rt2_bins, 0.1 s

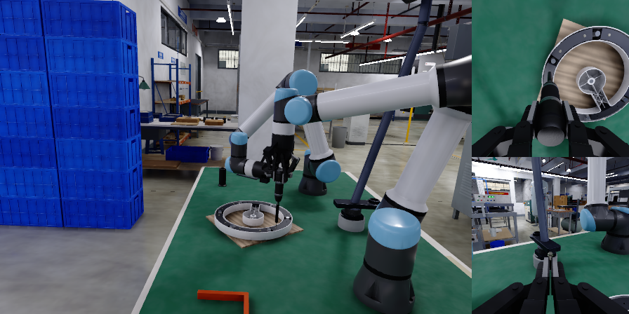R 254 -123 174, -87 50 0, 50 87 1, 2. L 316 119 241, 1 -2 -100, 77 -64 2, 29. Camera 462 1150 542, 1 -97 -23, -100 -2 3

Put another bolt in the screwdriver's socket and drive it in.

0 128 128 128 128 128 128 255 128 128 127 128 128 128 255
